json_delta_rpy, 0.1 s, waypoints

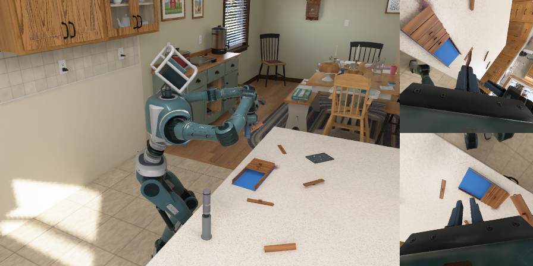R 400 -250 300, 0 0 -100, 0 100 0, 17. L 512 -66 294, 0 -71 -71, 0 -71 71, 2. Base. Camera -147 -1762 985, 18 90 -39, 98 -20 0

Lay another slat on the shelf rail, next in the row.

{"right": {"position": {"x": 3.2, "y": 4.6, "z": -5.0}, "rotation": {"roll": 0.7, "pitch": -0.2, "yaw": -0.3}}, "left": {"position": {"x": 0.0, "y": 0.1, "z": -7.0}, "rotation": {"roll": -0.3, "pitch": 0.0, "yaw": 0.1}, "grip": 0.00}, "base": {"forward": -0.1, "left": 0.0, "turn_left": 0.0}}
